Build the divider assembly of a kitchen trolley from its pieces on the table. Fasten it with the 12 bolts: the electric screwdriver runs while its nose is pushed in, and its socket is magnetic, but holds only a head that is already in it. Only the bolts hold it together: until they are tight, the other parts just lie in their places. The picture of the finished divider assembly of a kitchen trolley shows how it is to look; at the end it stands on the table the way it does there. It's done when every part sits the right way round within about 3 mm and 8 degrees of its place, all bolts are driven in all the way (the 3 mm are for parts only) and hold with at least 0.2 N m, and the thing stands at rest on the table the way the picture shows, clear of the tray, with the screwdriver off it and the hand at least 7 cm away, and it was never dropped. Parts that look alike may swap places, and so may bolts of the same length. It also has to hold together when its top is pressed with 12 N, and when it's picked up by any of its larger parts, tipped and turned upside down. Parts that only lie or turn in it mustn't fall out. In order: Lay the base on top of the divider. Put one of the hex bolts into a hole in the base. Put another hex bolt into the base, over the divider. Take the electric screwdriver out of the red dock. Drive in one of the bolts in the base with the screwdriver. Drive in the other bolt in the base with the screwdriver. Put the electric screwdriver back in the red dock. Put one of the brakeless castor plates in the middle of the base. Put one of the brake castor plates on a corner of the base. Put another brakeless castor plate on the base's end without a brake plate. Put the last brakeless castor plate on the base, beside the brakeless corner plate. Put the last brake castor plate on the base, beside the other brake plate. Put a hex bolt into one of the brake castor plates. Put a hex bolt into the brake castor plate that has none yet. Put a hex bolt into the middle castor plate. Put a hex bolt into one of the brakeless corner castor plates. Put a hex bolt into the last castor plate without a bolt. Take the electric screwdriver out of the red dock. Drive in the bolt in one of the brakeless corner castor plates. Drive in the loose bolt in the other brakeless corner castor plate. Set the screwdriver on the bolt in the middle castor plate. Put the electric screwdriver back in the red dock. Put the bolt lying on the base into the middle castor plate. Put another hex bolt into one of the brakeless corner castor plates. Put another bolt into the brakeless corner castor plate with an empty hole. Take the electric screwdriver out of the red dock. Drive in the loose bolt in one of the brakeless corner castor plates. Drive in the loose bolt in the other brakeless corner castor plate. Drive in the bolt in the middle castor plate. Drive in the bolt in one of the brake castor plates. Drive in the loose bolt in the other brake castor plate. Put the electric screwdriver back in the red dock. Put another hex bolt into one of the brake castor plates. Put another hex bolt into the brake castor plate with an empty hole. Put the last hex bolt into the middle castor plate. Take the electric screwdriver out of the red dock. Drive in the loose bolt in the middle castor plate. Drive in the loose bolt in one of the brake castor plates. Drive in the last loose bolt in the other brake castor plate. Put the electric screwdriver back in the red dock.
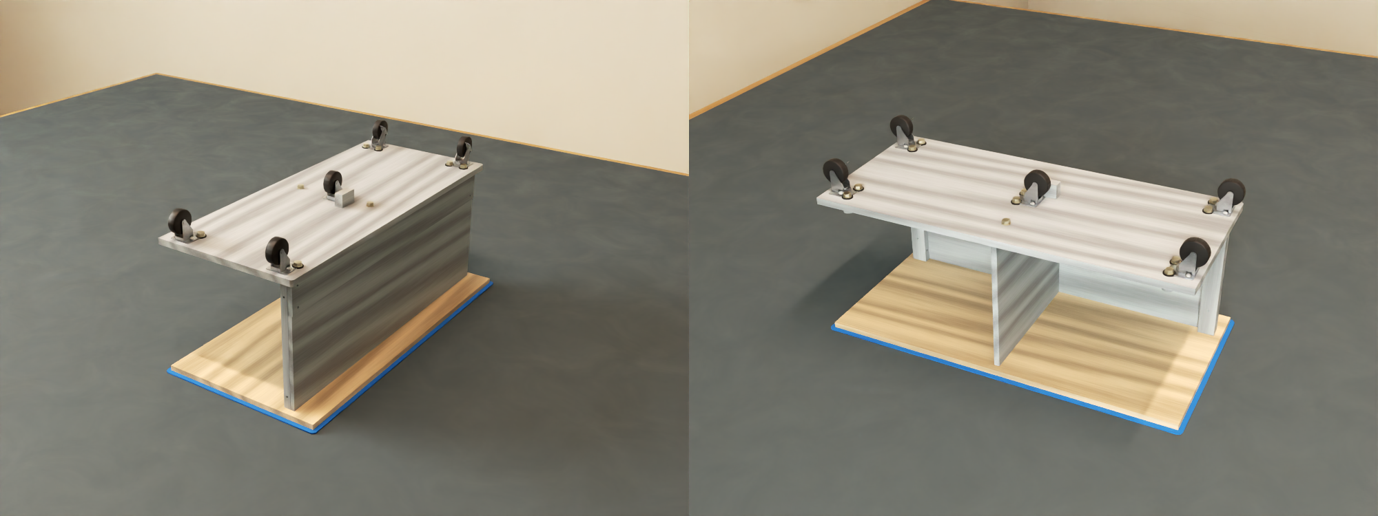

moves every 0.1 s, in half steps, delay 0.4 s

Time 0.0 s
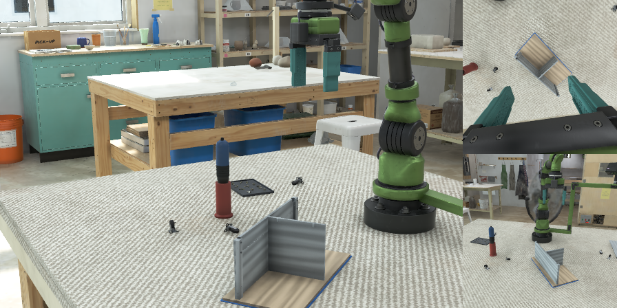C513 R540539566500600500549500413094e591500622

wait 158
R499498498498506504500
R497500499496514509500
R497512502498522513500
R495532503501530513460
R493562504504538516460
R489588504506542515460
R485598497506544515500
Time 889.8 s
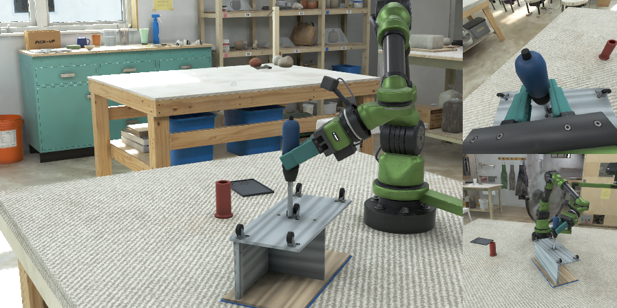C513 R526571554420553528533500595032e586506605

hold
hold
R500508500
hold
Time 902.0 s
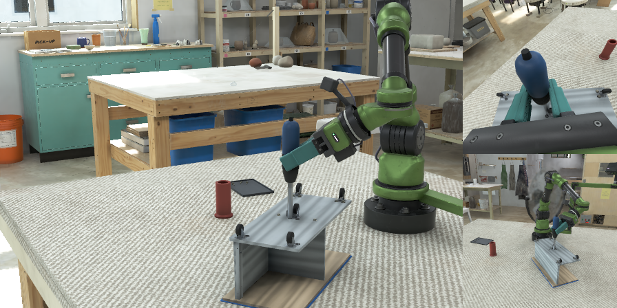C513 R526572554420553528532500595032e586506605

R501450490494494501500
R503440468490488499500
R502434443487484498500
R500448419490486499500
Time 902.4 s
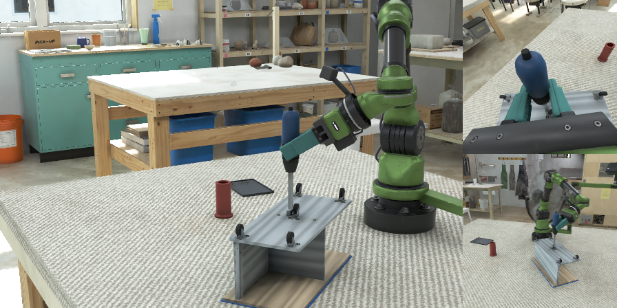C513 R526566554420553527532500595032e587505607

R496472404495492499500
R489498405501500502500
R486520416506506503500
R488538438508510502500
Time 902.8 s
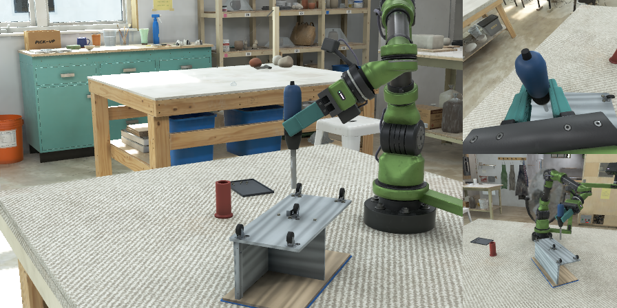C513 R527553544419556516524508597032e590503610

R492544461509512504500
R494540478509510504500
R496534489505508501500
R498526497503506501500
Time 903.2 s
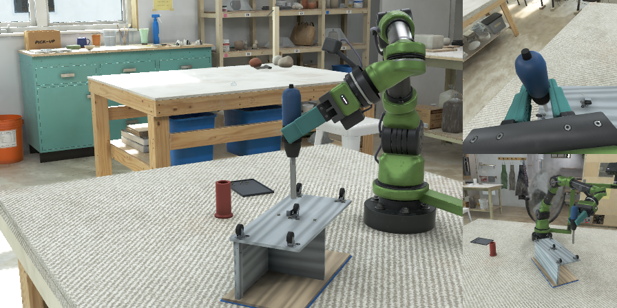C513 R524554525419556518525505597032e584512593

R500524500
R503524501
R501522502
R498516501
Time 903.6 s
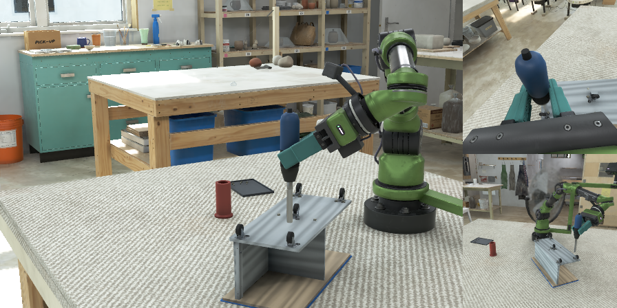C513 R523563521420553527532500595032e583522581

R498510501
R500506500
R500504500
R501504502
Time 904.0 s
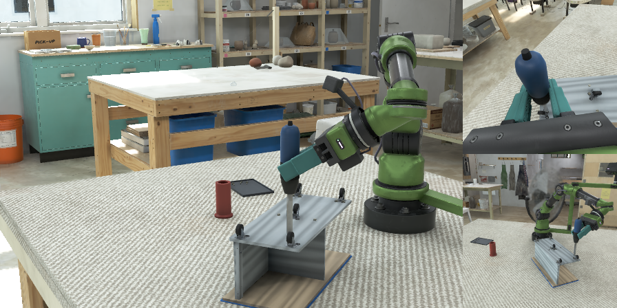C513 R523568521420553528533500594032e583523580

hold
R499500498
R498498497
R500498496
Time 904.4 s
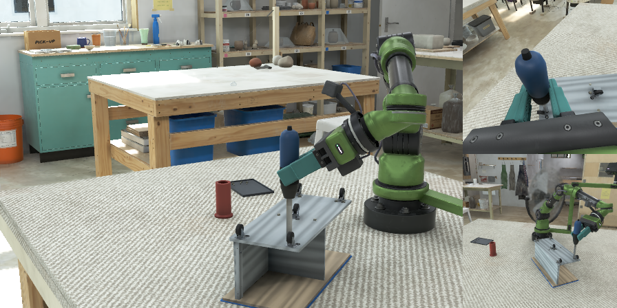C513 R523570521420553528533500594032e582523580

R504498495
R506500499
R506500503
R503500505
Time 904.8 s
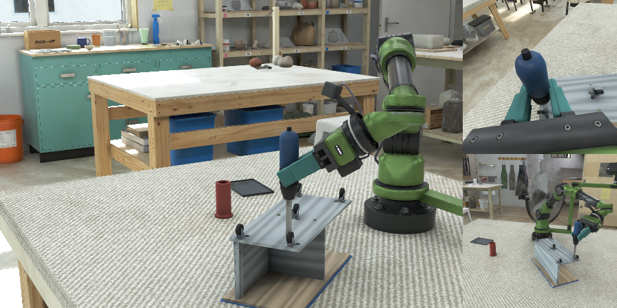C513 R523570521420553528533500594032e582524579

R499500505
R495500503
R493500500
R495500496
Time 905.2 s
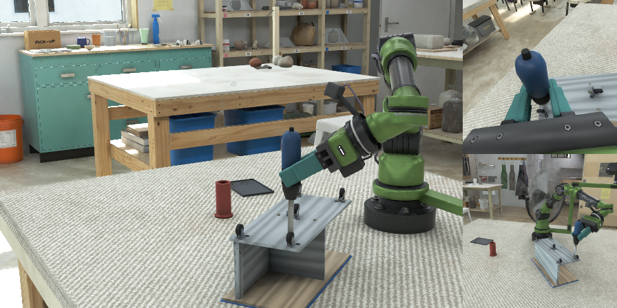C513 R524570521420553528533500594032e583524579

R500500496
R504502495
R506502499
R505502501
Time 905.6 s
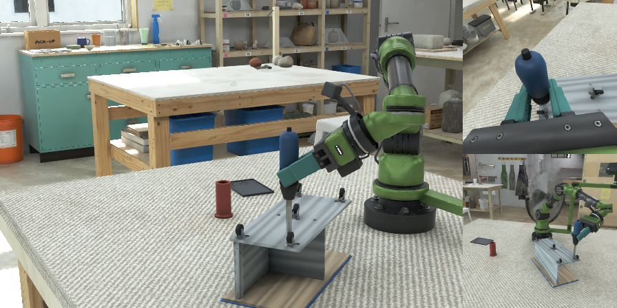C513 R523570521420553528533500594032e582523580

R503502505
R499502505
R497504502
R496504500
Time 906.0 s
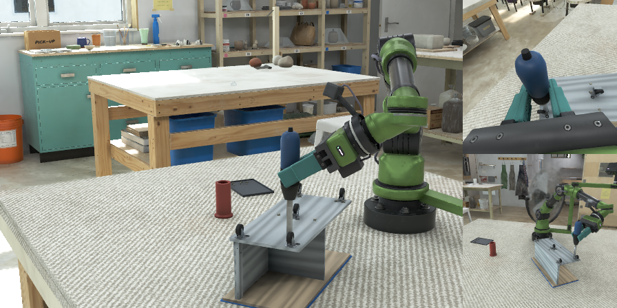C513 R523570520420553528533500594032e583524579

R496504498
hold
R502502499
R502504499
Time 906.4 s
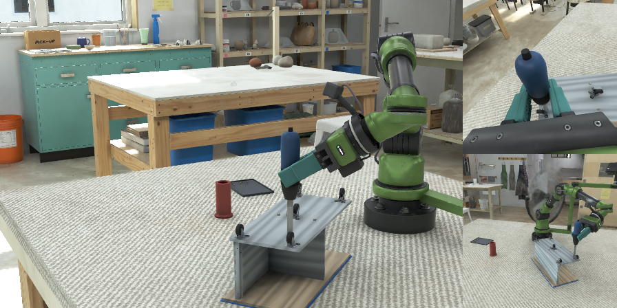C513 R523570521420553528533500594032e582523580

hold
R500504500
hold
hold
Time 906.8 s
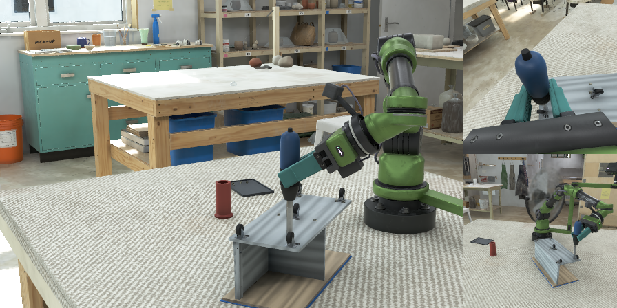C513 R523570521420553528533500594032e582524579

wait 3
R500506500
R500508500
R500508500
R500508500
R500510500
hold
R500510500
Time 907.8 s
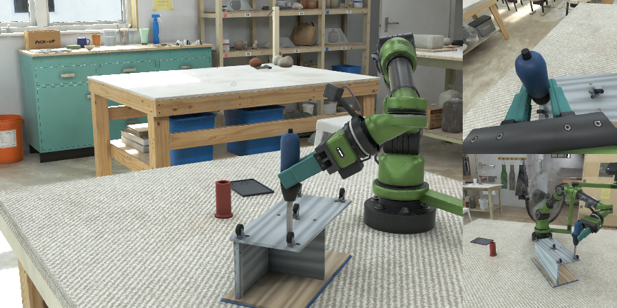C513 R523571521420553528533500594032e583524579

hold
hold
hold
R500510500
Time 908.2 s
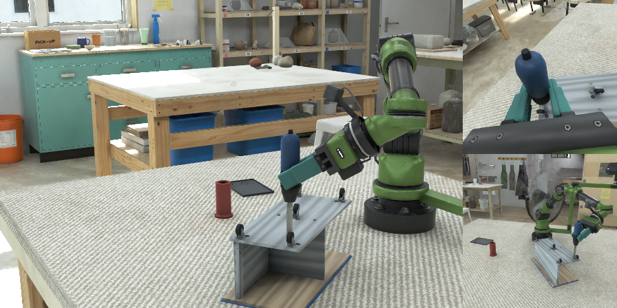C513 R523571521420553528533500594032e582524579

hold
hold
hold
hold
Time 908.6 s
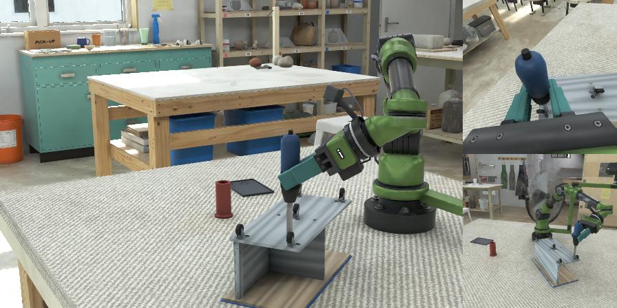C513 R523571521420553528533500594032e582524579

R500510500
hold
hold
hold
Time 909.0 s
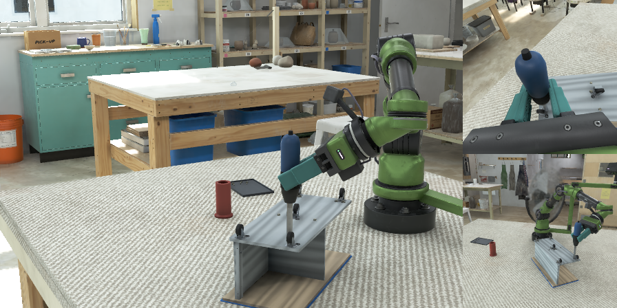C513 R523572521420553528533500594032e582524579

hold
hold
hold
hold
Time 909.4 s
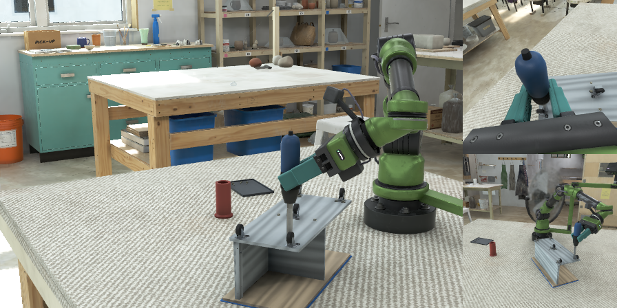C513 R523572521420553528533500594032e582524579

hold
hold
hold
R498508501
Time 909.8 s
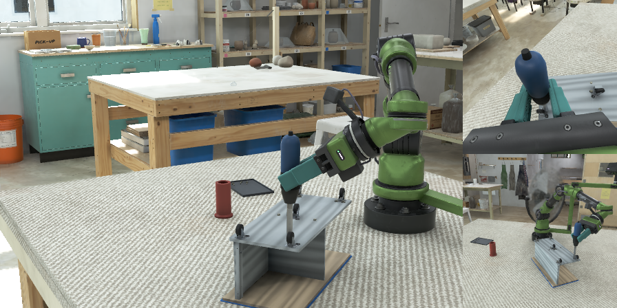C513 R523572521420553528533500594032e582524579

R498510501
hold
hold
hold
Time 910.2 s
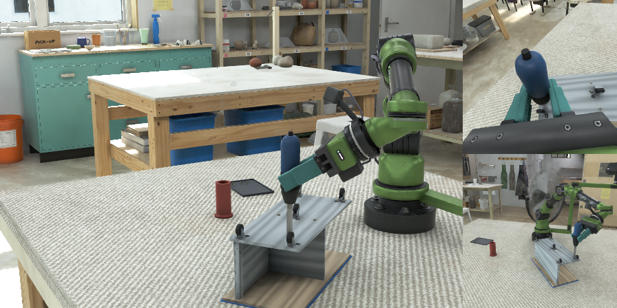C513 R523572521420553528533500594032e582524579

hold
hold
hold
R500510500
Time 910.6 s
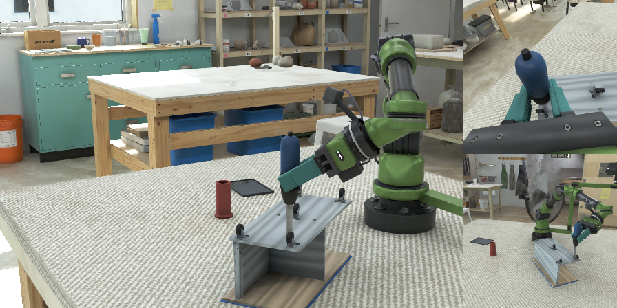C513 R523572521420553528533500594032e582524579

hold
hold
hold
hold
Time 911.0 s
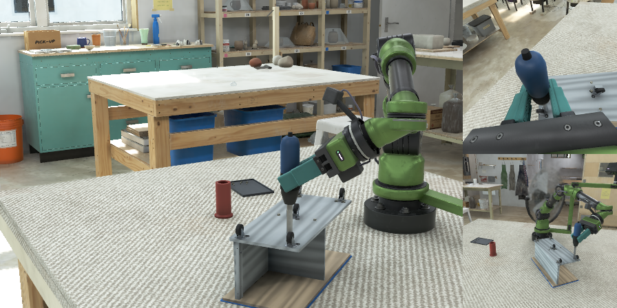C513 R523572521420553528533500594032e582524579

hold
R500510500
hold
hold
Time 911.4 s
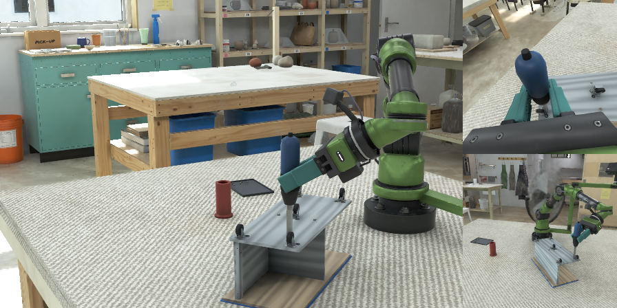C513 R523572521420553528533500594032e582524579

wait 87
R500508500
R500502500
R500496500
R500490500
R500484500
R500470500
R501462502499498498500
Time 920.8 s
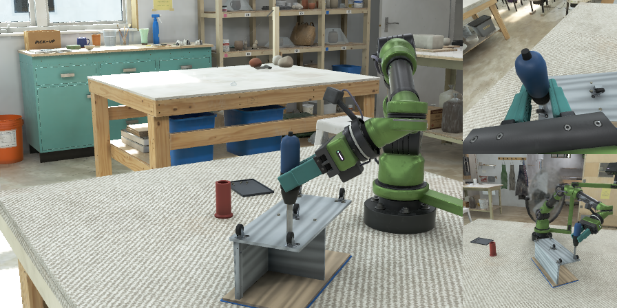C513 R523572521420553528533500594032e582524579

R500458504496494500500
R497452511494488501500
R492440523491484500500
R482434533491484500500
